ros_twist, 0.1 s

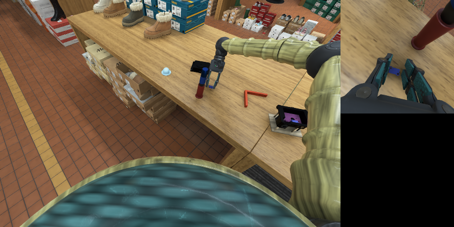R 822 -221 31, -46 15 -87, 32 95 0, 35. Base. Camera 124 3 654, 59 3 -81, 6 -100 0

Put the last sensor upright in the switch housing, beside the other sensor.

twist: {linear: {x: 0.000, y: 0.000, z: 0.000}, angular: {x: 0.00, y: 0.00, z: 0.00}}
gripper: {position: 0.016}
cmd_vel: {linear: {x: 0.000, y: 0.000}, angular: {z: 0.00}}
